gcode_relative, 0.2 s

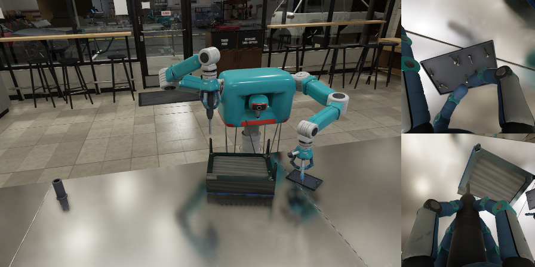R 420 -352 387, 0 0 -100, 59 81 0, 25, tips 0 -19 122, 18 0 122, 0 19 122, -19 0 122. L 521 71 64, 0 0 -100, -43 -90 0, 7, tips 0 10 111, 95 0 110, 0 -10 111, -96 0 109. Base. Camera 1484 -544 793, -89 12 -45, 15 99 -3

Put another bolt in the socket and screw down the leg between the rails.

T1 G91 G1 X0.0 Y0.0 Z0.0 A0.0 B0.0 C0.0 S10.2
T1 M100 (thumb) 0.0 0.0 1.0
T1 M100 (middle) 0.0 0.0 1.0
T1 M100 (ring) 0.0 0.0 1.0
T2 G91 G1 X-3.6 Y-5.2 Z-8.7 A0.0 B0.2 C-13.5 S6.5
